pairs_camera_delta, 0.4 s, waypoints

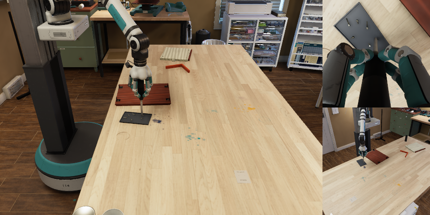R -99 -72 1300, -1 86 52, 98 10 -14, 25, tips 0 -21 145, 18 -6 146, 11 16 146, -13 18 146, -22 -7 146. Base. Camera 1505, 0 -86 -52

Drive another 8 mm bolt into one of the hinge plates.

position x=+17 y=-2 z=+5 rotation rx=+0.1 ry=+10.7 rz=+6.0 grip=-15 thumb thumb_x=-3 thumb_y=+24 thumb_z=-16 index index_x=-30 index_y=+9 index_z=-22 middle middle_x=-22 middle_y=-27 middle_z=-27 ring ring_x=+19 ring_y=-33 ring_z=-28 little little_x=+35 little_y=+16 little_z=-27 | base forward=+0 left=+0 turn_left=+0.0
